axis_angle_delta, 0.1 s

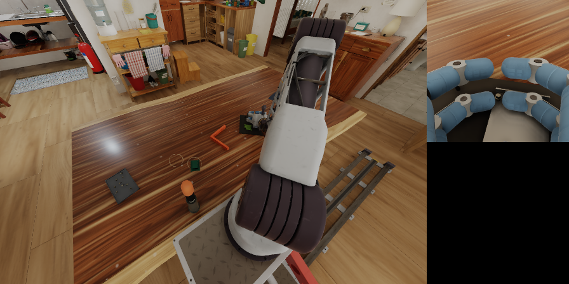R 728 -479 795, 82 -43 -38, -48 -87 -5, 6, tips 18 -11 131, 18 11 130, -18 12 130, -18 -11 130. Base. Head -34 50. Camera 270 147 1388, 53 -36 -77, -56 -83 0

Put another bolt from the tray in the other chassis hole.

gripper: 0.6; thumb: 0.0 -0.1 0.0; index: 0.0 0.0 0.0; middle: 0.0 0.0 0.0; ring: 0.0 0.1 0.0
base: 0.0 0.0 0.0
